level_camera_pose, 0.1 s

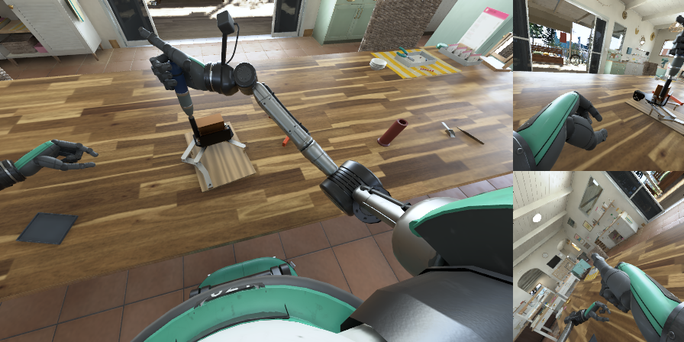R -236 201 372, -87 4 -49, -49 -2 87, 0, tips 66 95 80, 22 35 64, 5 36 70, -11 31 66, -29 45 75. L -488 432 313, 78 59 20, 4 27 -96, 7, tips 14 -31 124, 15 -63 125, 7 -44 74, -10 -40 66, -21 -39 59. Base. Head -14 49. Camera 505, 3 84 55, 100 -3 0
R441550343413504451451498587000t500500500i500500500m500500500r500500500l500500500 L378608328578559520504527404007t500500500i500500500m500500500r500500500l500500500 B500500500 E500500

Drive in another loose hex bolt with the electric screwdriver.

R441552343413505451451498587000t498501500i500503496m500503494r500503496l500500499 L378608328578560520504527404007l500500499
